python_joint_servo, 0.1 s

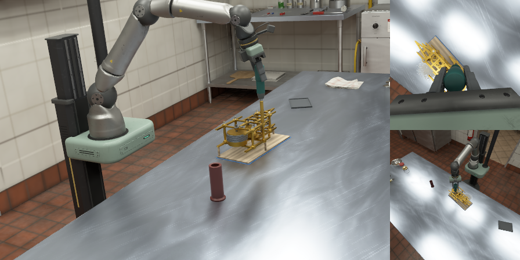R joints -21 31 -18 71 21 67 136, 659 144 1044, 21 20 -96, 70 -71 0, 35. Torso joints 430. Base. Camera 1365 -1414 1443, -51 80 -32, 85 51 -9
arm.servo_j([-0.364, 0.537, -0.307, 1.247, 0.360, 1.164, 2.370])
arm.gripper.move(0.035)
torso.move(0.430)
base.move(0.000, 0.000, 0.000)

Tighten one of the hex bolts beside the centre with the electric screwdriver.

arm.servo_j([-0.365, 0.544, -0.308, 1.250, 0.356, 1.161, 2.370])
arm.gripper.move(0.025)
